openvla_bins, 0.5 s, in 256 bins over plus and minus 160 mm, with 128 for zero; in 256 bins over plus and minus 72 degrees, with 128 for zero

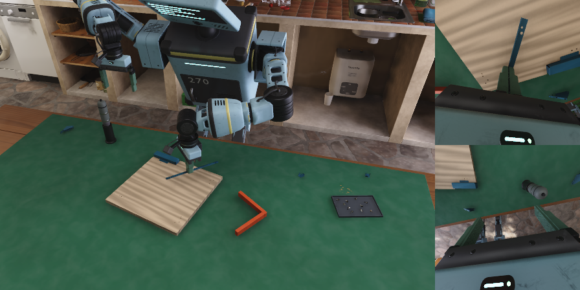R -377 -228 1320, 1 80 60, -96 -16 23, 110. L -102 89 1252, -1 79 62, -46 -55 70, 1. Base. Camera 889, -1 -80 -60

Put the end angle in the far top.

128 128 128 128 128 128 255 139 162 80 130 100 107 9 128 128 128
